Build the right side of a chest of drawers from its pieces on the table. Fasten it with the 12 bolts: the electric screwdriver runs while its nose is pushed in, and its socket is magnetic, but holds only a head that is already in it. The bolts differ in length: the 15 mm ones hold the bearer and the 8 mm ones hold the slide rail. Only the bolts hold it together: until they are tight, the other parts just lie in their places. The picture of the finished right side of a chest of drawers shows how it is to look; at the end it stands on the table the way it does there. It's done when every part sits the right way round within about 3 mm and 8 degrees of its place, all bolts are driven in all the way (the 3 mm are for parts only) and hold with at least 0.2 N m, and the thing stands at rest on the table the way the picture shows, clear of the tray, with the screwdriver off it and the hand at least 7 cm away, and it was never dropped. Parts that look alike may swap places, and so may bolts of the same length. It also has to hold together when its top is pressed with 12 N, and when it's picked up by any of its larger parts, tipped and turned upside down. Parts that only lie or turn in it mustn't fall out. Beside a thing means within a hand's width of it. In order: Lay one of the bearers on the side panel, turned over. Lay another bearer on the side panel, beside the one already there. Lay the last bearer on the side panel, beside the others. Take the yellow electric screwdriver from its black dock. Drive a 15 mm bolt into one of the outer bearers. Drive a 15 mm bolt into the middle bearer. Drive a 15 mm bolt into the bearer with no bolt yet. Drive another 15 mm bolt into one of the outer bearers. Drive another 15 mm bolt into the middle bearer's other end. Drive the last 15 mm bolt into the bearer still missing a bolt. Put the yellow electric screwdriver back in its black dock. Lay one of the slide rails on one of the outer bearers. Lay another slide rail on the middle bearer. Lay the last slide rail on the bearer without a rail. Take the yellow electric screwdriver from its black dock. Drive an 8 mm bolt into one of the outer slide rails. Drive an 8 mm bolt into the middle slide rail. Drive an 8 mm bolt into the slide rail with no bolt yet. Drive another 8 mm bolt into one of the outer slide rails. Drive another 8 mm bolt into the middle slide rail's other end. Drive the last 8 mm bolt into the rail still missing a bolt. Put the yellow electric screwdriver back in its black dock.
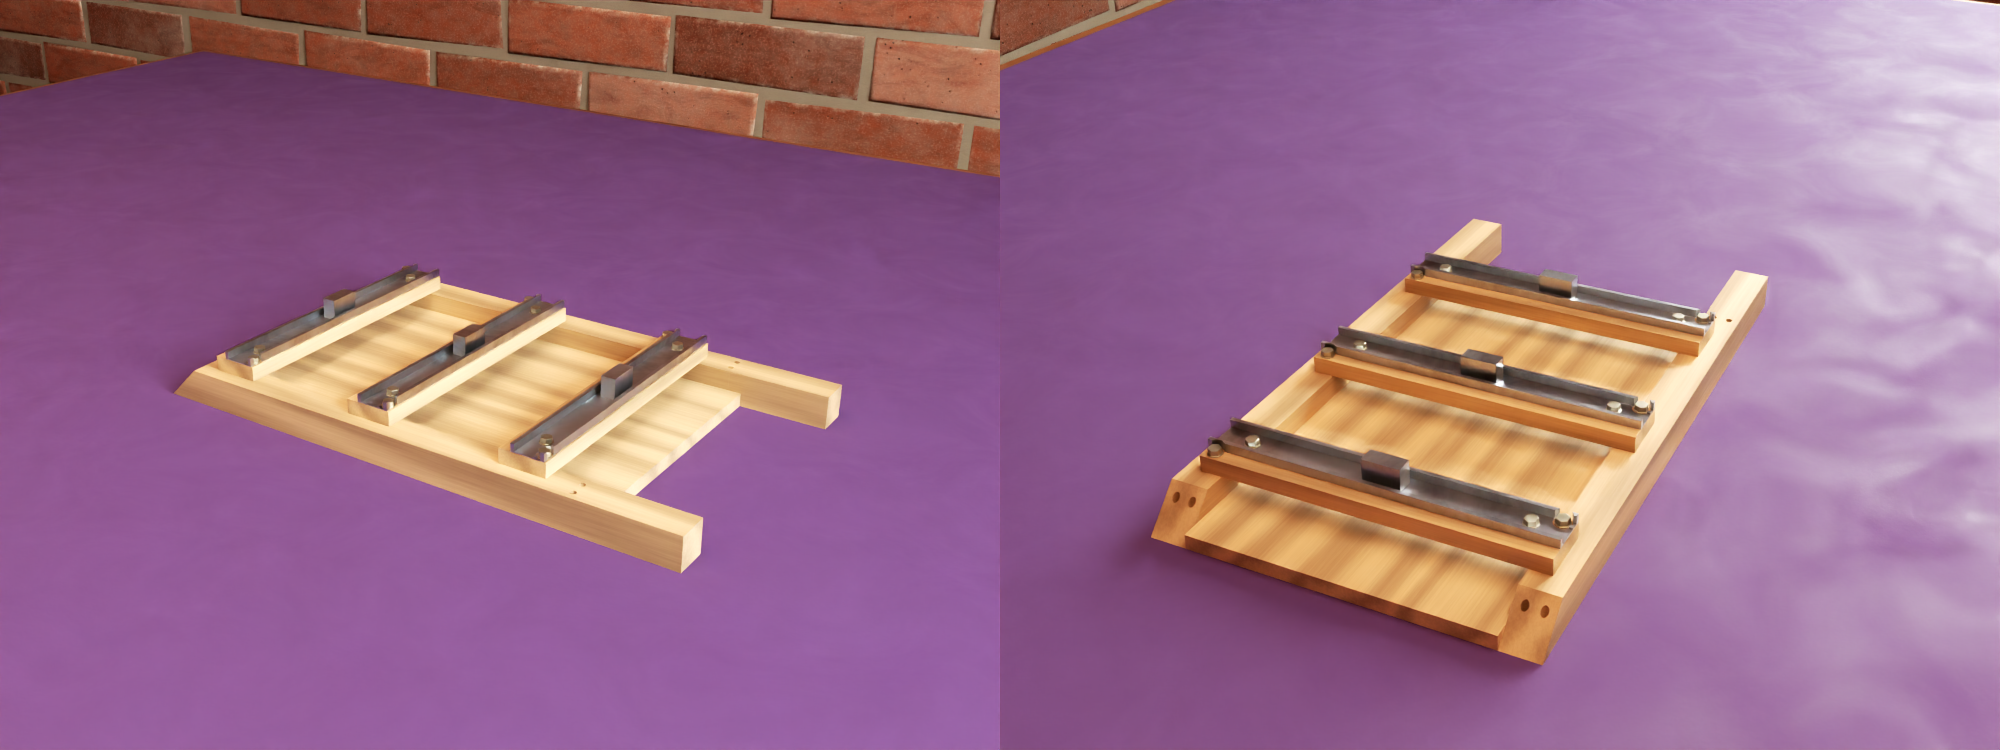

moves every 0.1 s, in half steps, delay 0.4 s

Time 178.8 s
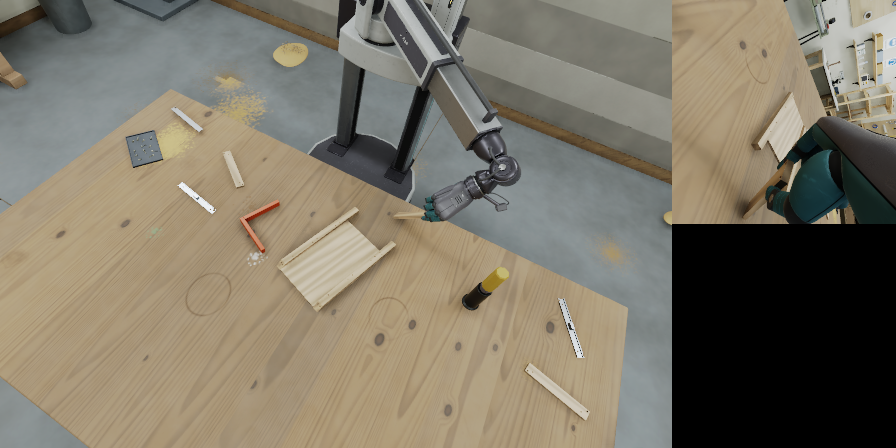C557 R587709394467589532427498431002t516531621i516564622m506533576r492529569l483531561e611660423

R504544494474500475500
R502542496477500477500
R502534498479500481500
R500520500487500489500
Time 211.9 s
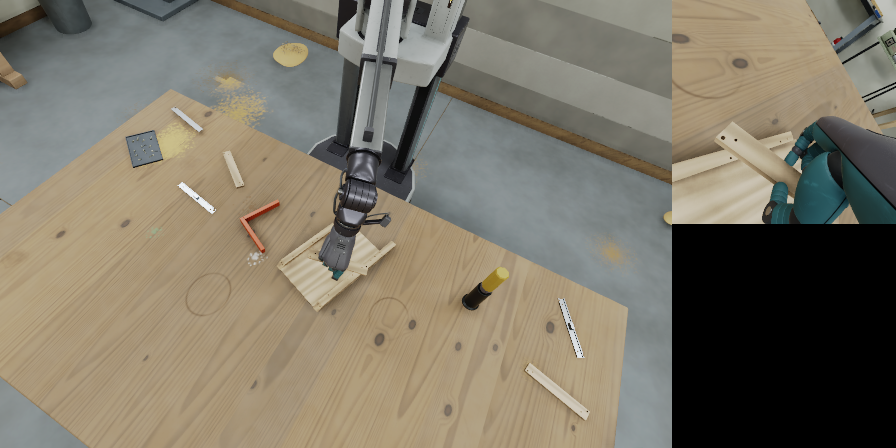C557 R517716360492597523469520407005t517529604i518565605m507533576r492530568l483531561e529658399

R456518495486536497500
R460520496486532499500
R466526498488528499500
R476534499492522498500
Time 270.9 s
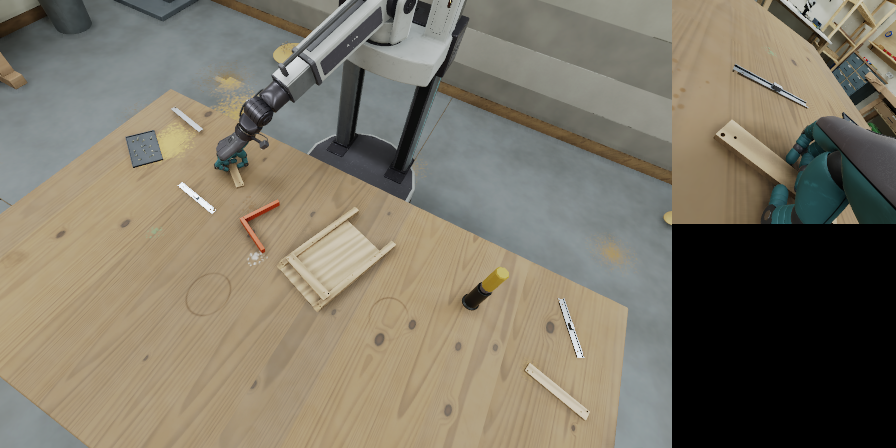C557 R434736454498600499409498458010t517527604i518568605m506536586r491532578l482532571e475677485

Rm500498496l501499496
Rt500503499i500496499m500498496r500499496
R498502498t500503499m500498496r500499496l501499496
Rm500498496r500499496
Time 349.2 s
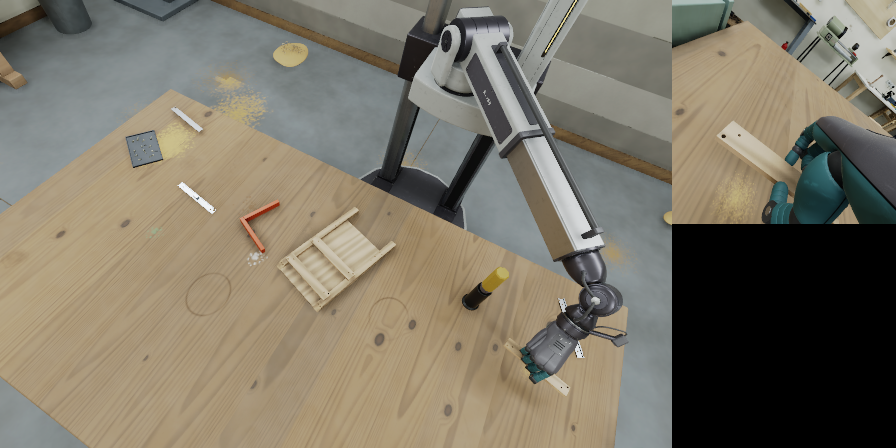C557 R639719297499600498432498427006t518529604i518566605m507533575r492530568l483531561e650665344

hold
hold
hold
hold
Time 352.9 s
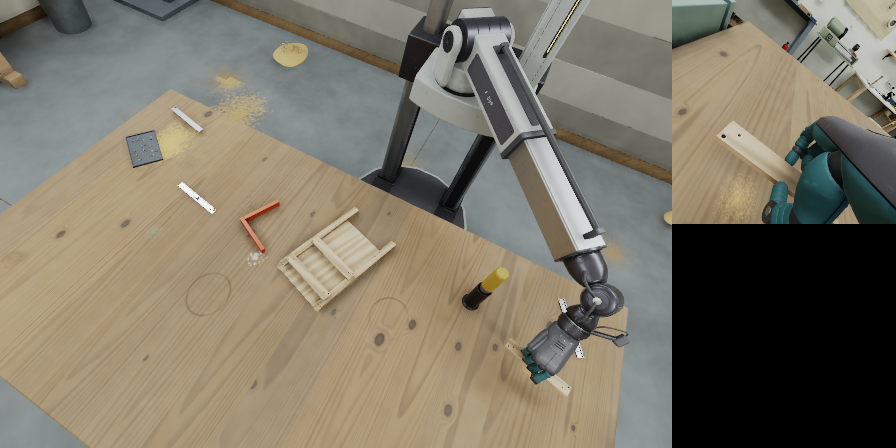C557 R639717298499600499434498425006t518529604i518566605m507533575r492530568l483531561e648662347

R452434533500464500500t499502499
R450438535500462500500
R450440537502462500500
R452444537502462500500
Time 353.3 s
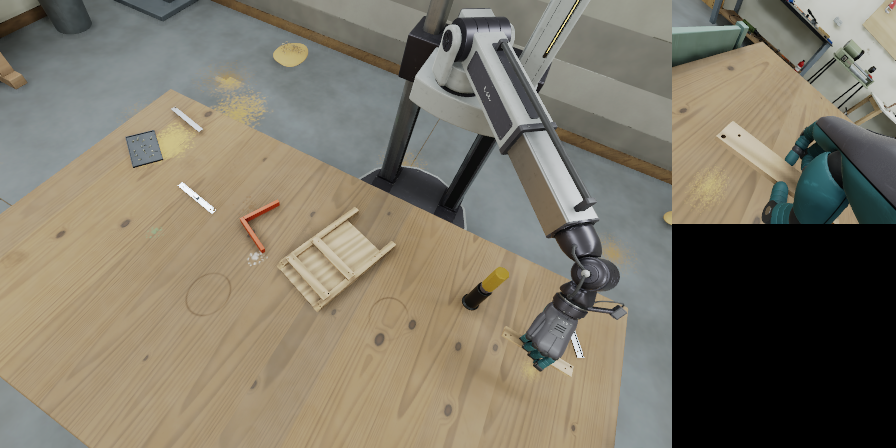C557 R631701304499600499452499412006t518529604i518566605m507533575r492530568l483531561e635648357

R452448537502462500500
R454450537502462502500
R452454539502462502500
R452456541502462500500
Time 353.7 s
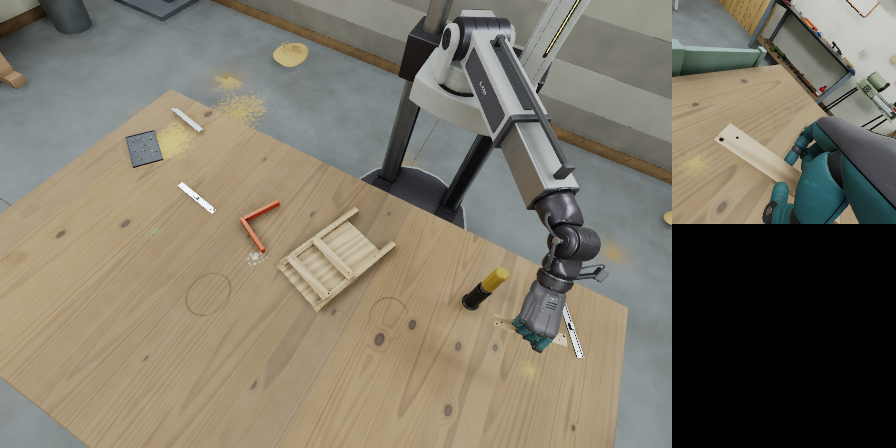C557 R621688312498600499478499402005t517529604i518566605m507533575r492530568l483531561e620637366

R450460541502462500500
R450464539502462500500
R452470537502464500500
R452476537502464500500
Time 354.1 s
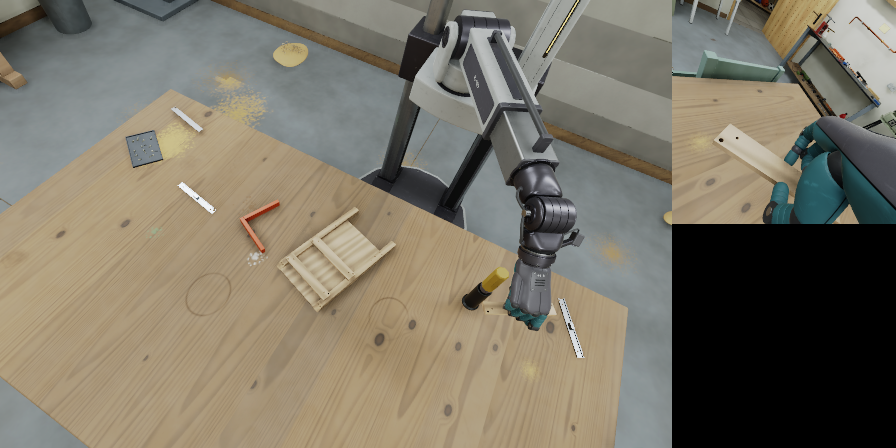C557 R612678320497600500506500400005t517529604i518566605m507533575r492530568l483531561e606628374

R452482537504462500500
R454486539504462500500
R452490539502462500500t501502499
R448496537502462500500
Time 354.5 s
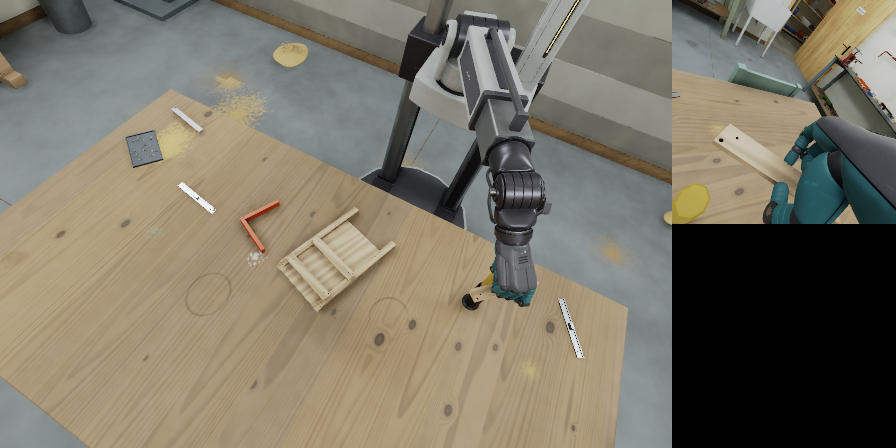C557 R602671328497600499533500405005t517529604i518566605m507533575r492530568l483531561e592623379

R446500535502462502500
R444502533500462504500
R440504528498464504500t500502498
R439510522496466504500
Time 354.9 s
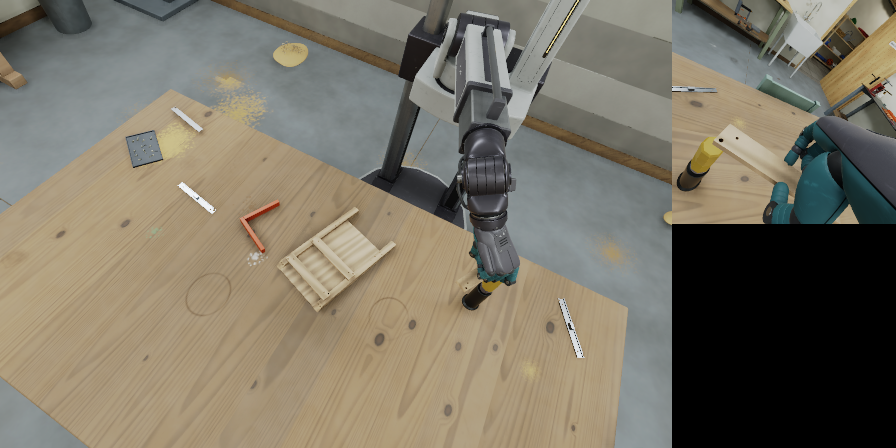C557 R592668337497600499557501418005t517529604i518566605m507533575r492530568l483531561e579620382

R437518520494464506500
R437522522494464508500
R439528526496464508500
R446534533500464508500
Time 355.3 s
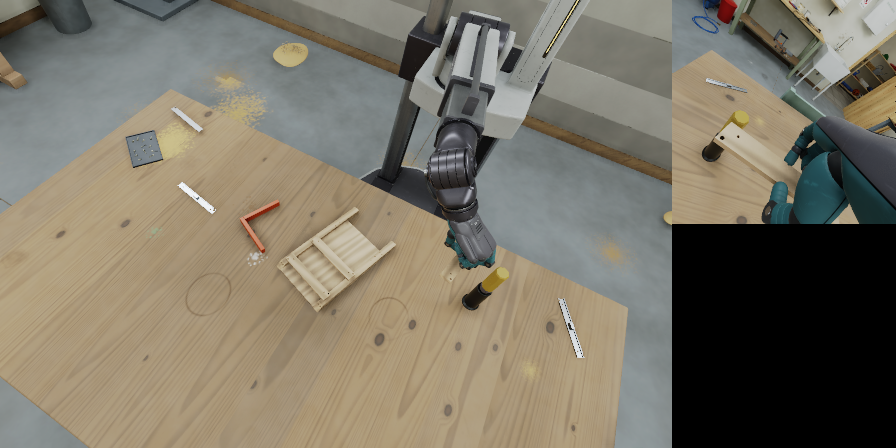C557 R581668343495600496577501436005t518529604i518566605m507533575r492530568l483531561e567621383

R454536541504464506500
R463534546508464502500
R469530548512464499500
R475528550514466499500
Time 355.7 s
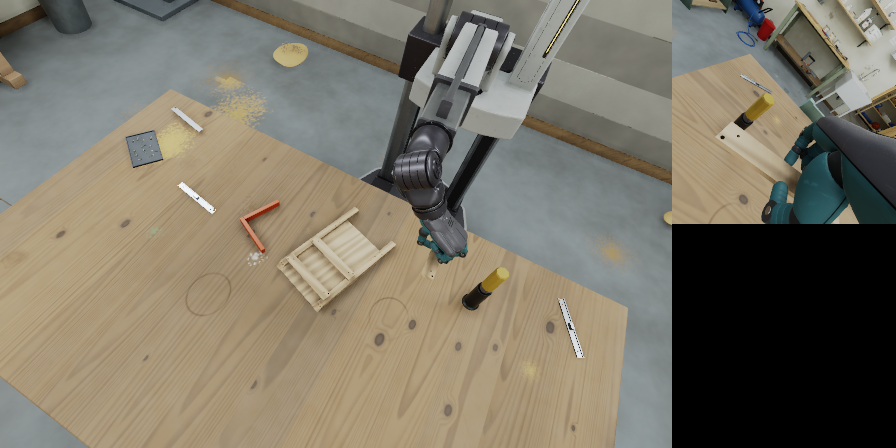C557 R568674348491599490591504459005t518529604i518566605m507533575r492530568l483531561e555625383

R475530550514466497500
R475534552512464497500
R467542548510464499500
R461546544506464500500
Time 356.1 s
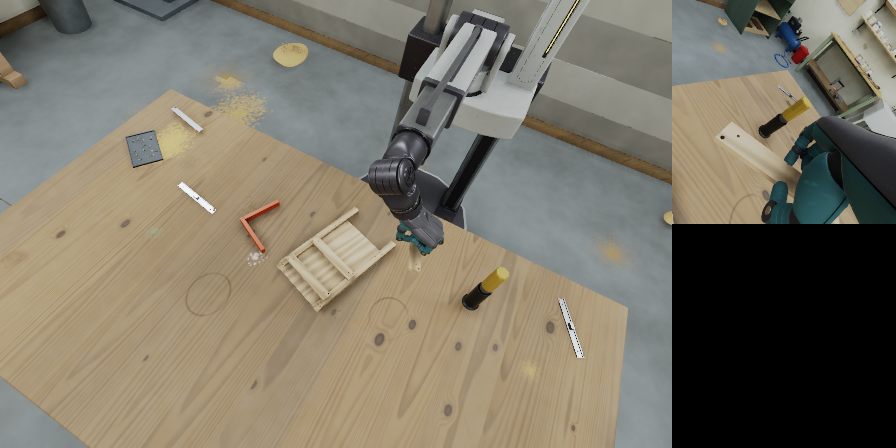C557 R561681358493599493599506485005t518529604i518566605m507533575r492530568l483531561e548630384

R454554541504462502500
R452562539504462502500
R450570537502462502500
R450572533502462504500
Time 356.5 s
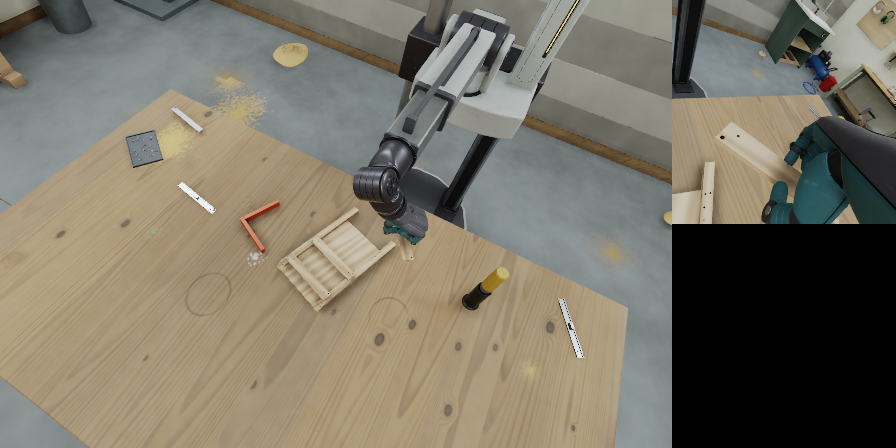C557 R555688368495600498599505511005t518529604i518566605m507533575r492530568l483531561e542638384

R450574535502464504500
R452576539504466502500
R460576536502468502500
R467572526502472502500
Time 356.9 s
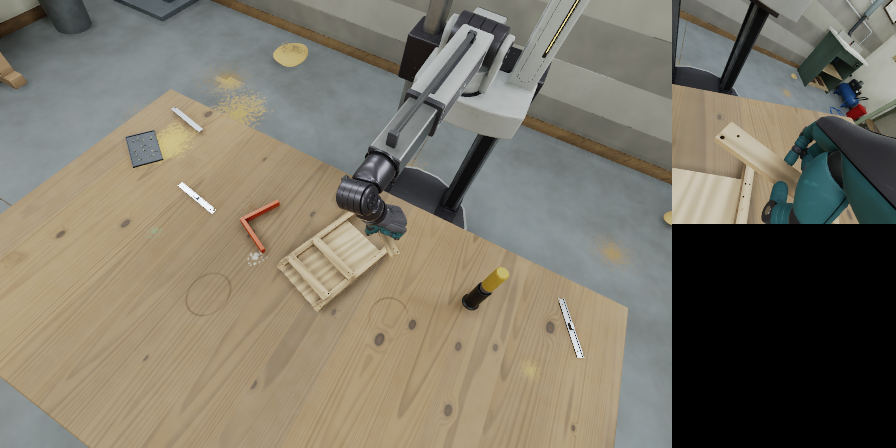C557 R545702377496600497592505538005t518529604i518566605m507533575r492530568l483531561e536650384

R475568518502480502500
R483558509502488502500
R490540505500494502500
hold
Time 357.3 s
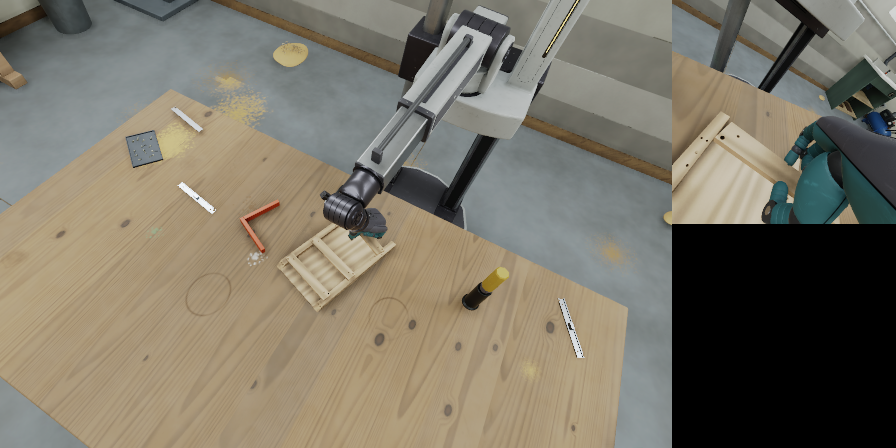C557 R536718384496600497580505559005t518529604i518566605m507533575r492530568l483531561e532663386

R498504500t499501499
hold
hold
hold
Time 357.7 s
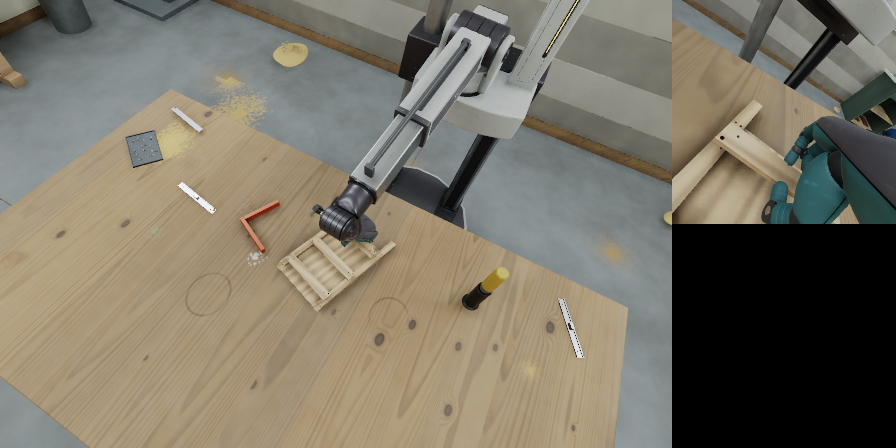C557 R533728386495600497575505566005t518529604i518566605m507533575r492530568l483531561e531671386

hold
Rt500502499
hold
hold
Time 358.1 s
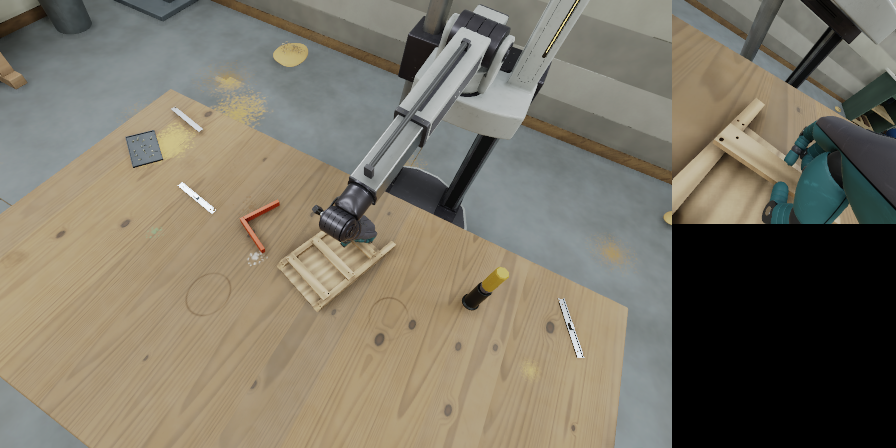C557 R533728386495600497575506566005t517529604i518566605m507533575r492530568l483531561e531671386

hold
hold
hold
hold
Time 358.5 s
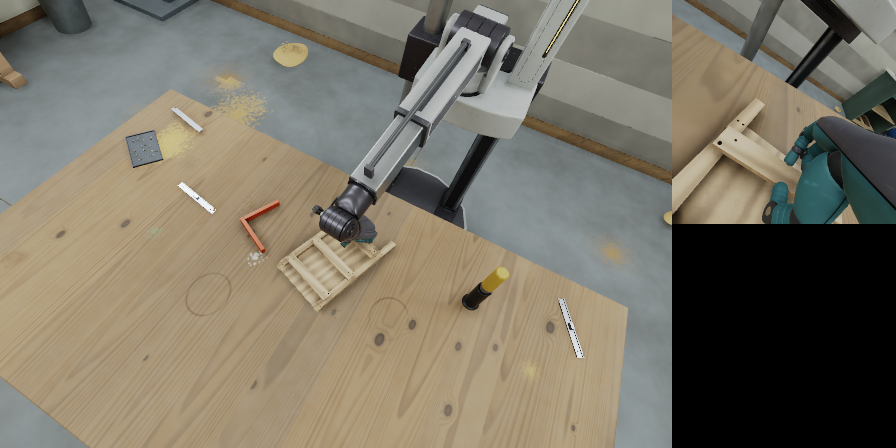C557 R533728386495600497575506566005t517529604i518566605m507533575r492530568l483531561e531671386

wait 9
Rt501502499
hold
hold
Rt500502498i500497499
hold
hold
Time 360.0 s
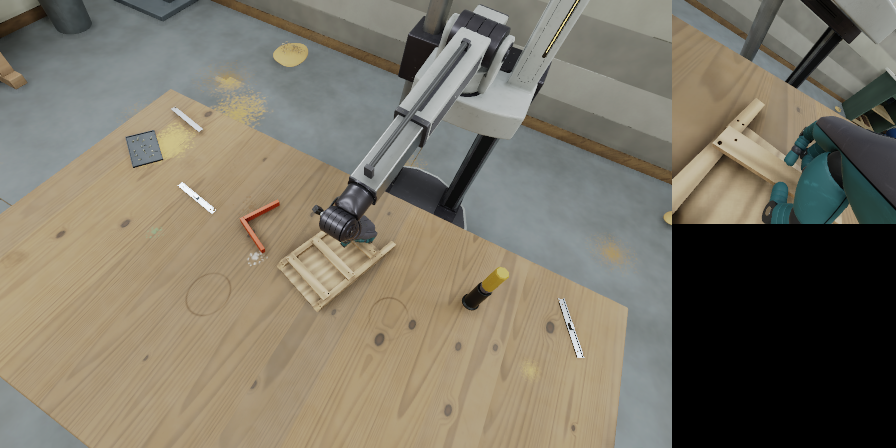C557 R533728386495600497575506566005t518529604i518566605m507533575r492530568l483531561e531671386

hold
hold
hold
hold
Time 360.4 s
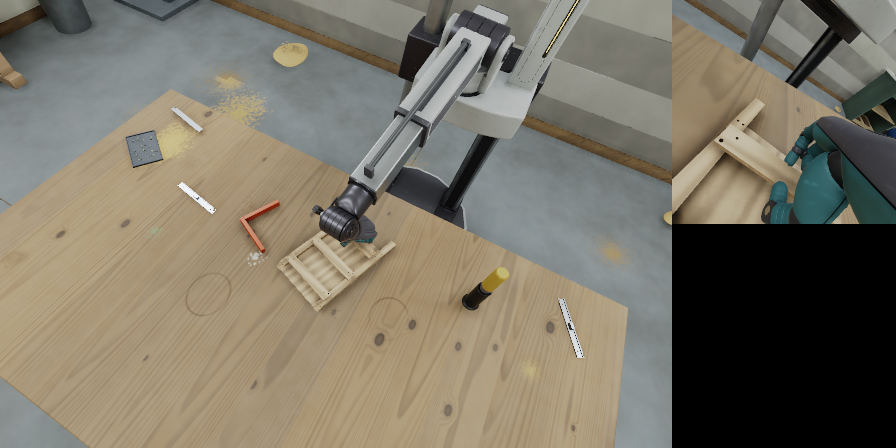C557 R533728386495600497575506566005t518529604i518566605m507533575r492530568l483531561e531671386

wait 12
Rt499502498
hold
hold
hold
hold
hold
hold
hold
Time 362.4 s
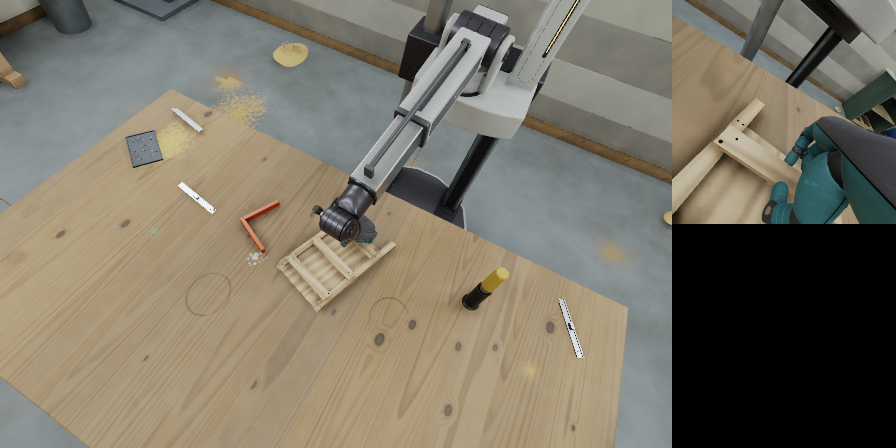C557 R533728386495600497575506566005t518529604i518566605m507533575r492530568l483531561e531671386

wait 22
Ri501496498
hold
hold
hold
hold
hold
hold
hold
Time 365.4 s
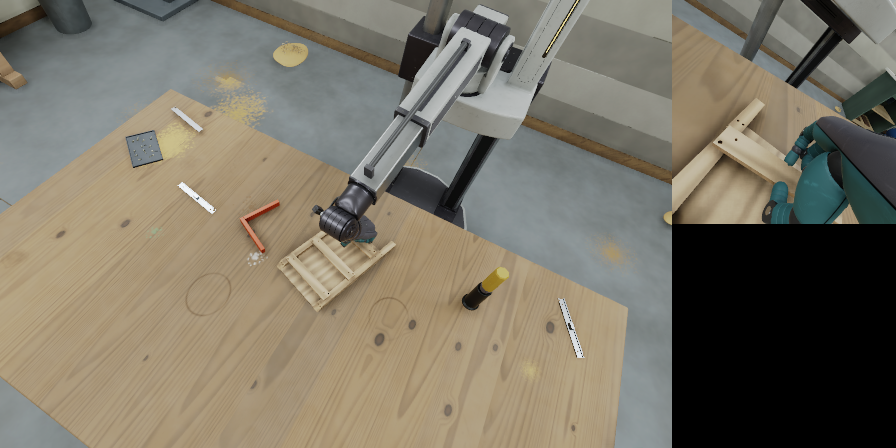C557 R533728386495600497575506566005t518529604i518566605m507533575r492530568l483531561e531671386

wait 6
Ri500497499
hold
hold
hold
Rt500501499
hold
hold
hold
hold
hold
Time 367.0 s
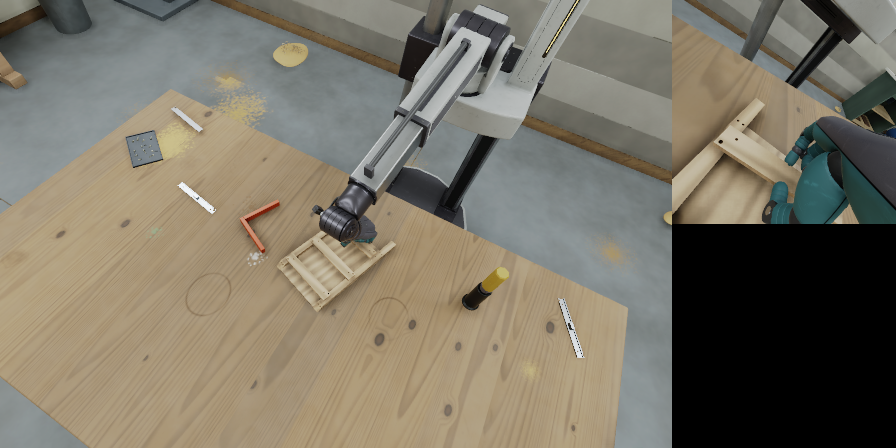C557 R533728386495600497575506566005t518529604i518566605m507533575r492530568l483531561e531671386

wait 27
Rt499502499
R502500500504498504500
R506502500507498510500
R508502500507500512500t500502498
R508502500507500510500
R504500498506498508500
R502500498
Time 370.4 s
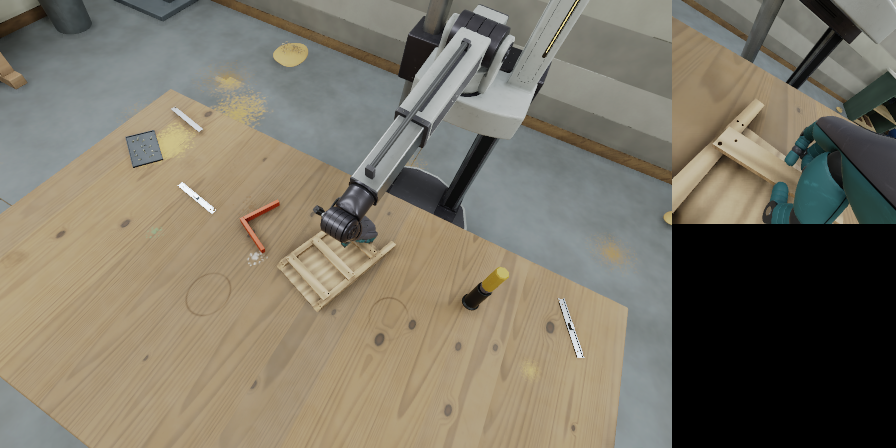C557 R534728386492600500575506566005t517529604i518566605m507533575r492530568l483531561e533671385

hold
hold
hold
hold
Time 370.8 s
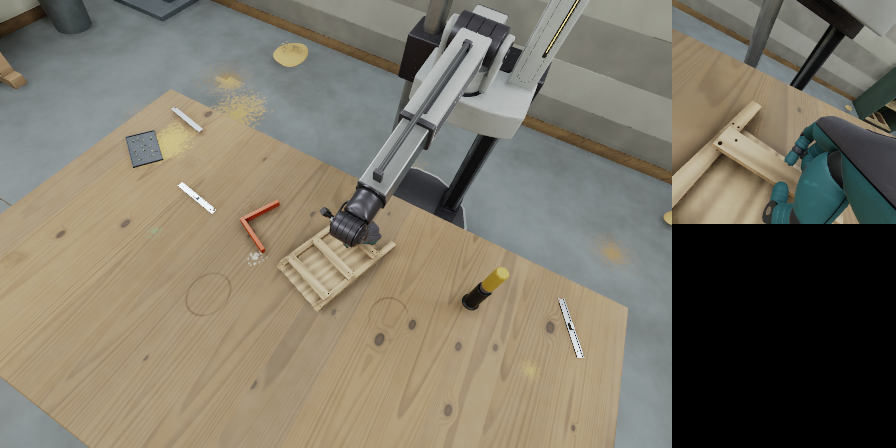C557 R535729386486599503574508567005t517529604i518566605m507533575r492530568l483531561e537671383

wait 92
Rt501502498
hold
hold
hold
Rt499502498
hold
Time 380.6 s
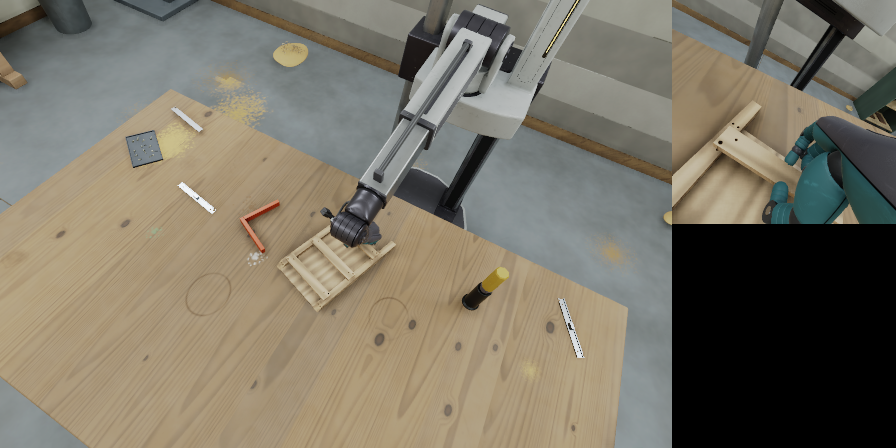C557 R535729386486599503574508567005t518529604i518566605m507533575r492530568l483531561e537671383

hold
hold
R498502500500502502500
R498502498498504504500
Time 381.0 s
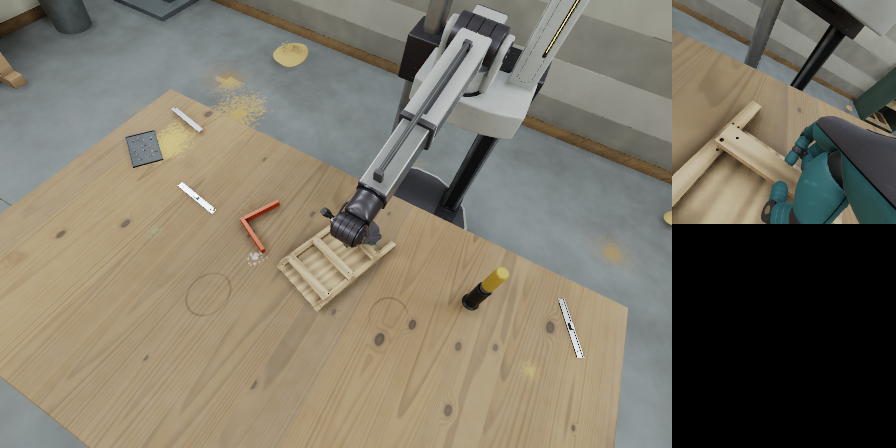C557 R535729386486599503574508567005t518529604i518566605m507533575r492530568l483531561e537671383

R498502498498504504500
R498502498
R498502498
hold
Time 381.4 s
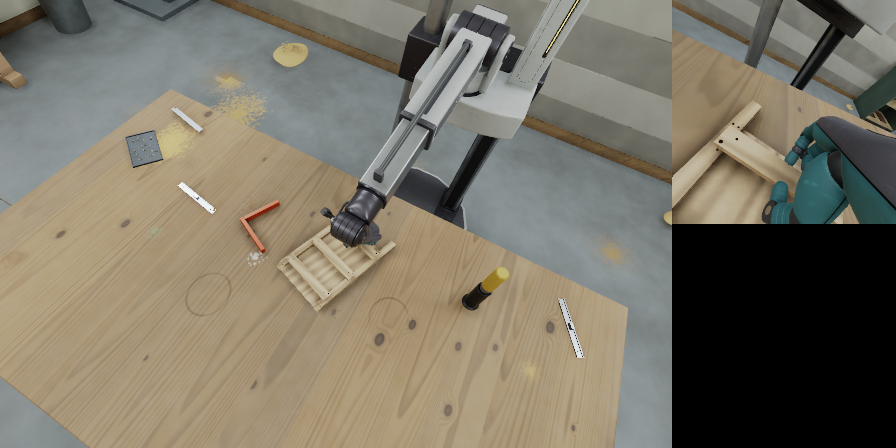C557 R535729386485599503575509566005t518529604i518566605m507533575r492530568l483531561e537671383

R500502500
hold
hold
hold
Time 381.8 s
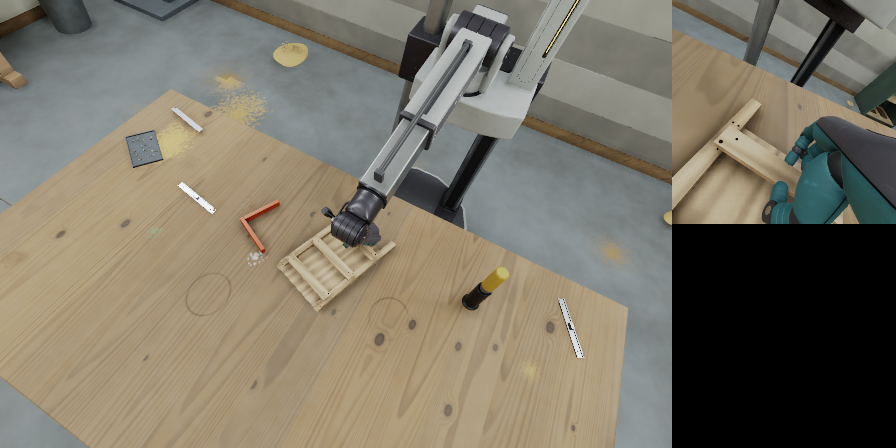C557 R534729386484599503575510565005t518529604i518566605m507533575r492530568l483531561e537671383

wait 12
R498502500
hold
R498502500502500500500
R500504500
R500506500
R500504498
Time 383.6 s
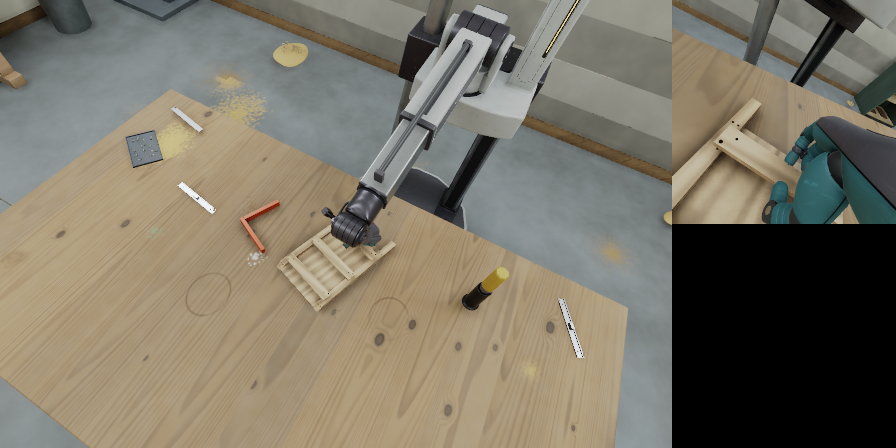C557 R534730386484599503575510565005t518529604i518566605m507533575r492530568l483531561e537672383

R498504498
R498504500
R498500500t499501499
hold
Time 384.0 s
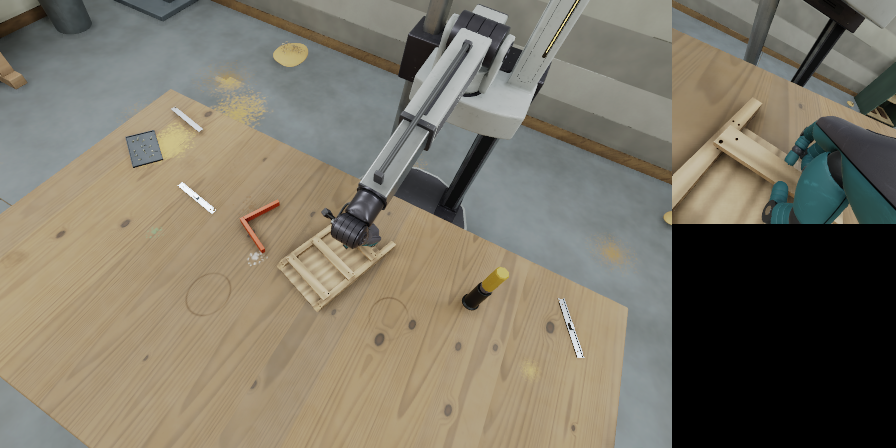C557 R534731386484599504575510565005t518529604i518566605m507533575r492530568l483531561e537673383

hold
hold
hold
hold
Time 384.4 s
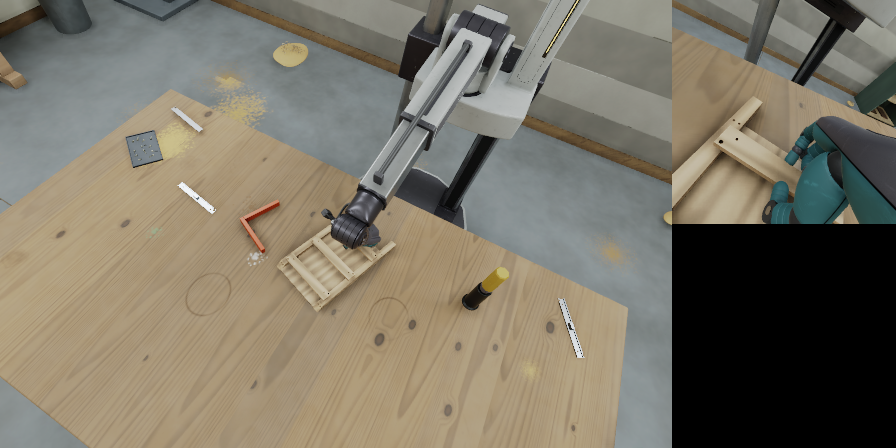C557 R534731386484599504575510565005t517529604i518566605m507533575r492530568l483531561e537673383

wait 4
Rt500501499i500498499
R498500500t500501500i500499500r500500499
Rt500499500i500501500r500500499
Rr499500500
Rt500498500i500501500r499500500
Ri500501500r500500499
Rr501500500
R500502500i500501500m500500501
